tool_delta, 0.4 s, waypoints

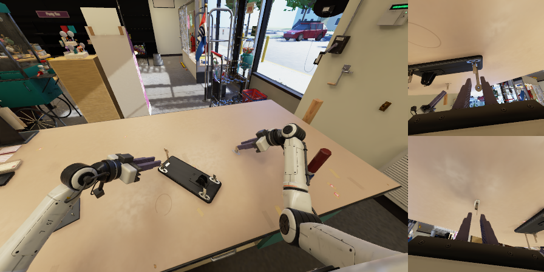R 201 498 521, -50 71 50, -70 1 -72, 25. L -213 463 384, 44 59 68, -84 0 54, 28. Base. Head -14 40. Camera 568, 0 64 77, 100 0 0

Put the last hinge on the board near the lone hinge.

R519500550500499501500 B500500500
